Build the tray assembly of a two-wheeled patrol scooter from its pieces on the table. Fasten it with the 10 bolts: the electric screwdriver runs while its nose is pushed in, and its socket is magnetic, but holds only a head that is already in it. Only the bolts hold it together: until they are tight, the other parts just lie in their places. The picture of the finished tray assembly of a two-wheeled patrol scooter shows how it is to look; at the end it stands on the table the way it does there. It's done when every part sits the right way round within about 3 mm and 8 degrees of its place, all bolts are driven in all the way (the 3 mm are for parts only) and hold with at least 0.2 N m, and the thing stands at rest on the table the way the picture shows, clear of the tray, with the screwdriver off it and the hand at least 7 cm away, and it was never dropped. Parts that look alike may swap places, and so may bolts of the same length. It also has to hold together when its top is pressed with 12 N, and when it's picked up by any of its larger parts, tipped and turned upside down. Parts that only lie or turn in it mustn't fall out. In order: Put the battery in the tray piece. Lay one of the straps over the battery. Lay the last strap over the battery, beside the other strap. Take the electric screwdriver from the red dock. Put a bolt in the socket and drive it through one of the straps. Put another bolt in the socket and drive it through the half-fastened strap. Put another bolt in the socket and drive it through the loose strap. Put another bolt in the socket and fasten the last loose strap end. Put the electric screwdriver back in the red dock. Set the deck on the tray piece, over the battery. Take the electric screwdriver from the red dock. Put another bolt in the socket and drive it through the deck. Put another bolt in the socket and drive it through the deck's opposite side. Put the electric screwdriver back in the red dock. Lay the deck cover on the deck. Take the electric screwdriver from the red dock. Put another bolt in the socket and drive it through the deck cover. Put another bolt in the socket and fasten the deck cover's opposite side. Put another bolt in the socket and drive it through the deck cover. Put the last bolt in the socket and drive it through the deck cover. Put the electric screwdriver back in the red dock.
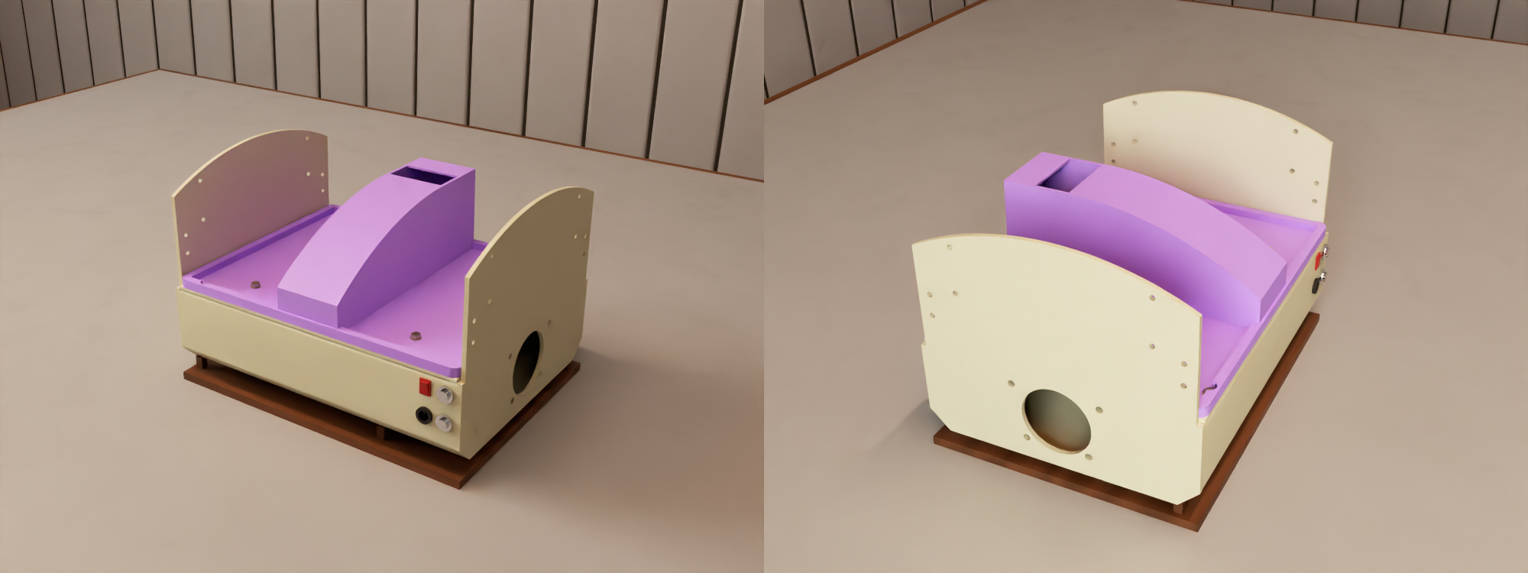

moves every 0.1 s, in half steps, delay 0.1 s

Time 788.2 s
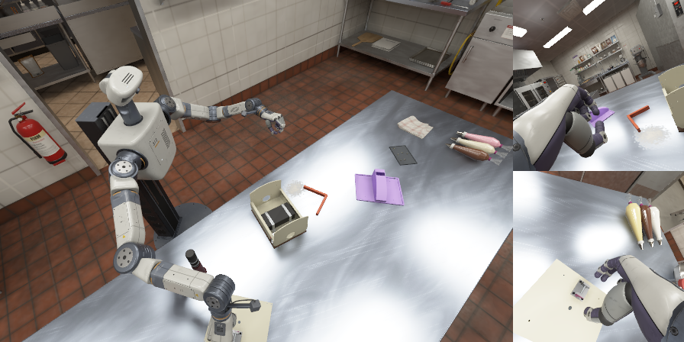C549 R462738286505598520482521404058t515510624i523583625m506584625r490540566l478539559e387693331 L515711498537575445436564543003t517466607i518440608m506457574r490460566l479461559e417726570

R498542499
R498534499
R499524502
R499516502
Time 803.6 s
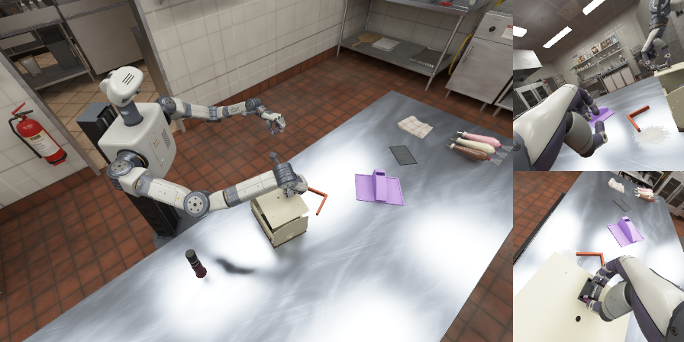C549 R521712409474596513587517546031t515523624i523569625m505570625r489543556l478542551e436685378 L515711498537575445436564543003t517466607i518440608m506457574r490460566l479461559e417727570

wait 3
R497496501501500503500
R497500501502500505500
R499506502503500508500
R498512504503500508500
R496522503503500508500
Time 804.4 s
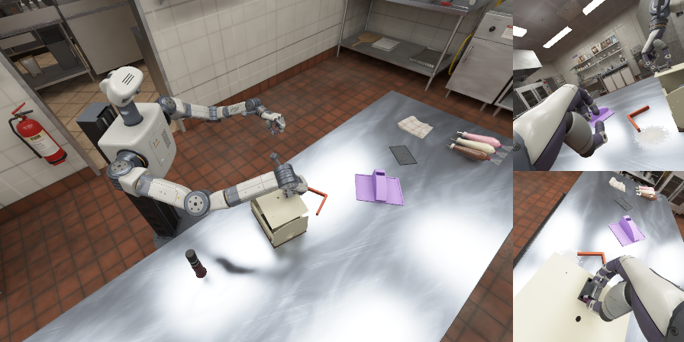C549 R521714409472595515587518547031t515523624i523569625m505570625r489543556l478542551e436685379 L515711498537575445436564543003t517466607i518440608m506457574r490460566l479461559e417727570

R498532499
R499538497
R499538497
R498538499
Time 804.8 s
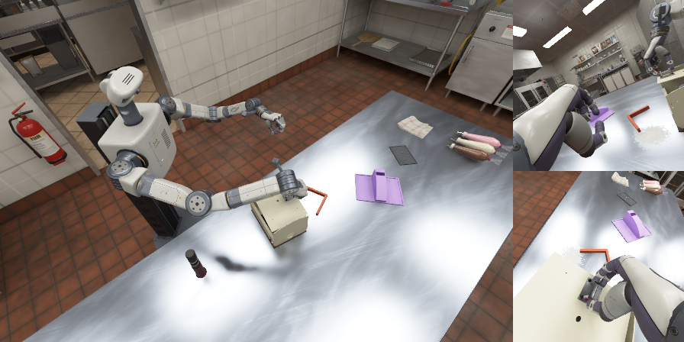C549 R520721410469594517586520547031t515523624i523569625m505570625r489543556l478542551e436688380 L515711498537575445436564543003t517466607i518440608m506457574r490460566l479461559e417727570

R499538502
R498534504501500503500
R499528502
R500520500
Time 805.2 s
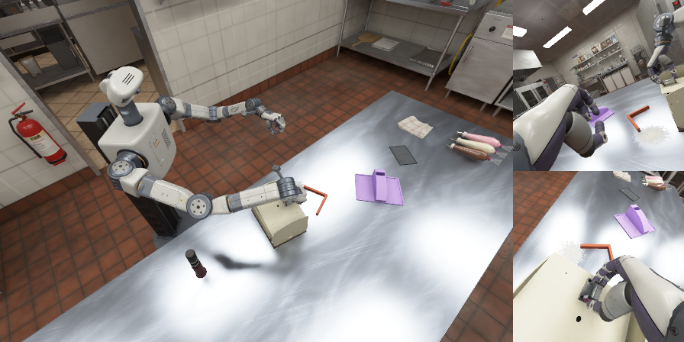C549 R520730410469594517586520547031t515523624i523569625m505570625r489543556l478542551e435693380 L515711498537575445436564543003t517466607i518440608m506457574r490460566l479461559e417727570

R498512499
R498504499
hold
hold
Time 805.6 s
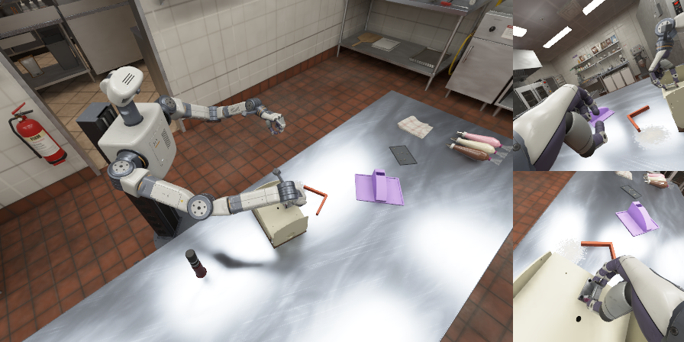C549 R521734409469593517586520547031t515523624i523569625m505570625r489543556l478542551e435694381 L515711498537575445436564543003t517466607i518440608m506457574r490460566l479461559e417727570

hold
hold
hold
hold
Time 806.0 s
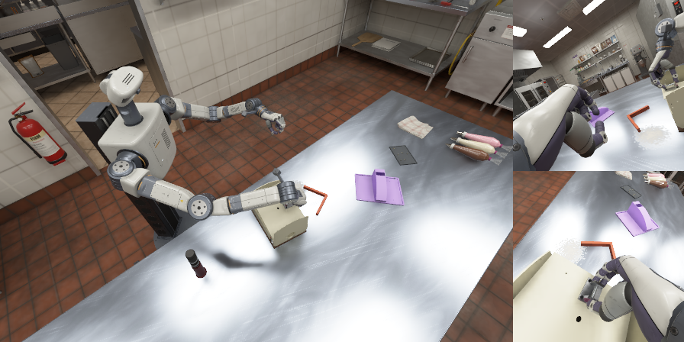C549 R521734409469594517586520547031t515523624i523569625m505570625r489543556l478542551e435694381 L515711498537575445436564543003t517466607i518440608m506457574r490460566l479461559e417727570

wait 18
Rt506545478
hold
hold
hold
hold
hold
hold
